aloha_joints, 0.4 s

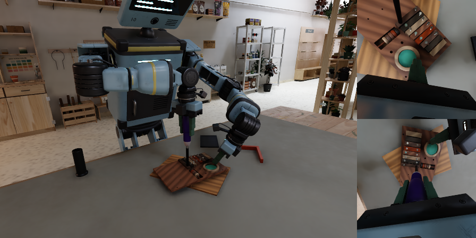R joints 106 18 -92 102 -95 87 -24, 433 -27 183, 0 0 -100, 95 30 0, 34. L joints 82 14 -76 56 94 -91 -111, 490 75 44, -46 -27 -85, -50 86 0, 0. Torso joints 457. Base. Camera 1022 -445 472, -80 51 -31, 55 83 -3
[1.437, 0.251, -1.327, 0.980, 1.641, -1.594, -1.944, 0.00, 1.846, 0.319, -1.608, 1.774, -1.657, 1.527, -0.421, 0.31, 0.457, 0.000, 0.000, 0.000]

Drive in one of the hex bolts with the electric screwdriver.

[1.431, 0.247, -1.333, 0.971, 1.633, -1.586, -1.949, 0.00, 1.843, 0.319, -1.611, 1.772, -1.663, 1.522, -0.423, 0.18, 0.456, 0.000, 0.000, 0.000]
